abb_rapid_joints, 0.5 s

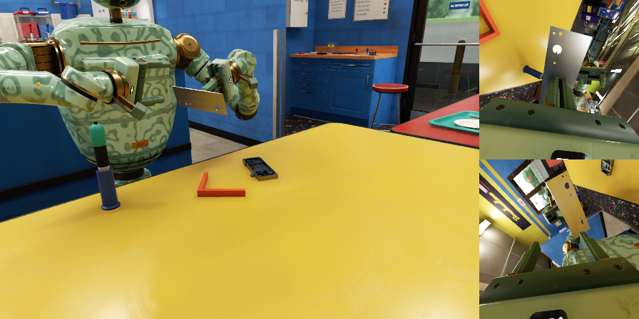R joints 99 50 -92 100 -21 65 -1, 468 -59 314, -27 96 -6, -31 -14 -94, 77. L joints 40 34 -19 130 106 -80 -82, 452 67 260, 24 -90 -36, 16 -32 93, 5. Torso joints 246. Base. Camera 1204 -444 411, -72 61 -35, 65 76 -3
T_ROB_R: MoveAbsJ [98.5,49.6,-92.4,99.6,-21.3,64.7,-1.4], vmax, fine, tool0;
T_ROB_R: g_MoveTo 77.4;
T_ROB_L: MoveAbsJ [40.5,34.5,-18.8,129.7,106.3,-80.2,-81.7], vmax, fine, tool0;
T_ROB_L: g_MoveTo 5.2;
Set_torso [246.0];
Set_base [0.0,0.0,0.0];

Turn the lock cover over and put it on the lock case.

T_ROB_L: MoveAbsJ [49.0,46.6,-28.8,125.1,114.4,-100.4,-91.3], vmax, fine, tool0;
T_ROB_L: g_MoveTo 0.0;
